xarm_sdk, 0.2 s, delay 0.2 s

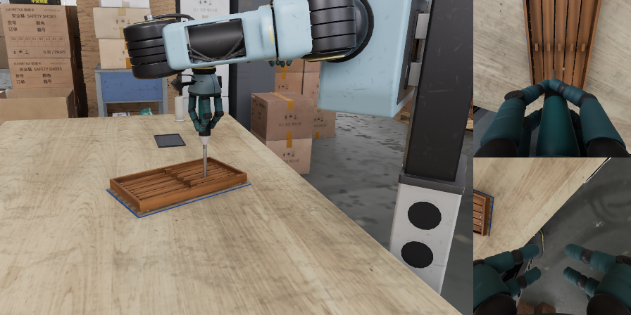R 395 -341 278, 0 0 -100, 1 -100 0, 30, tips 19 -23 109, 19 23 109, -19 23 109, -19 -23 109. L 428 38 162, -2 -2 -100, 93 -36 -1, 0, tips 22 3 128, 19 -8 132, -19 0 128, -19 10 133. Base. Camera -132 851 411, 47 -82 -32, -86 -50 2
right.set_servo_cartesian([394.9, -340.8, 277.6, 179.9, 0.0, 0.3])
right.set_gripper_position(231)
right.move_thumb(18.6, -23.2, 109.1)
right.move_index(18.6, 23.4, 109.3)
right.move_middle(-18.6, 22.9, 108.9)
right.move_ring(-18.6, -23.3, 109.0)
left.set_servo_cartesian([427.5, 38.0, 162.2, -179.4, 1.2, 68.8])
left.set_gripper_position(0)
left.move_thumb(21.9, 2.7, 128.3)
left.move_index(18.6, -7.8, 131.7)
left.move_middle(-18.6, 0.1, 127.9)
left.move_ring(-18.6, 9.6, 132.9)
base.move(0.0, 0.0, 0.0)

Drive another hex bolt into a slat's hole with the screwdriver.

right.set_servo_cartesian([394.8, -341.0, 277.6, 179.9, 0.1, 0.3])
right.set_gripper_position(232)
right.move_thumb(18.6, -23.5, 109.0)
right.move_middle(-18.6, 23.0, 108.7)
right.move_ring(-18.6, -23.4, 108.9)
left.set_servo_cartesian([421.5, 34.6, 186.5, -179.5, 1.2, 68.8])
left.move_thumb(18.9, -4.1, 125.4)
left.move_index(18.6, 8.3, 123.7)
left.move_middle(-18.6, 12.5, 120.5)
left.move_ring(-18.6, -13.1, 121.4)
base.move(0.0, 0.4, 0.0)
